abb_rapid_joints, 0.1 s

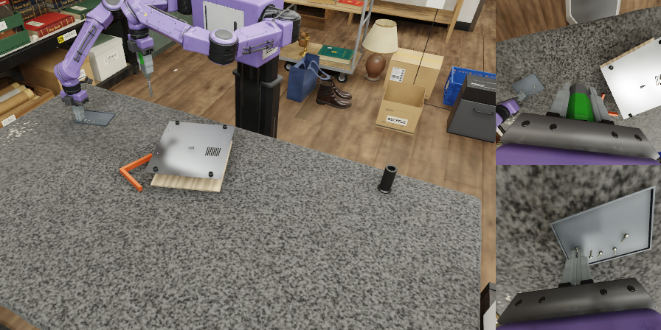R joints 95 46 44 62 -46 -62 4, 578 -431 16, 4 1 -100, -33 95 -1, 2. L joints 90 -7 101 77 -47 -127 119, 419 -138 269, -2 1 -100, 18 98 1, 33. Torso joints 755. Base. Camera 1252 941 919, -62 -45 -65, -60 80 1
T_ROB_R: MoveAbsJ [94.7,45.6,43.8,62.4,-46.4,-61.6,4.1], vmax, fine, tool0;
T_ROB_R: g_MoveTo 1.9;
T_ROB_L: MoveAbsJ [89.7,-6.8,101.5,76.6,-46.8,-127.2,118.6], vmax, fine, tool0;
T_ROB_L: g_MoveTo 33.3;
Set_torso [755.1];
Set_base [0.0,0.0,0.0];

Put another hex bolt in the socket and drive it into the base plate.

T_ROB_R: MoveAbsJ [99.0,47.0,42.7,65.5,-46.4,-63.9,6.1], vmax, fine, tool0;
T_ROB_R: g_MoveTo 0.0;
T_ROB_L: MoveAbsJ [90.5,-9.5,101.7,72.9,-47.5,-126.5,117.2], vmax, fine, tool0;
T_ROB_L: g_MoveTo 23.2;
Set_base [-0.1,0.0,0.0];
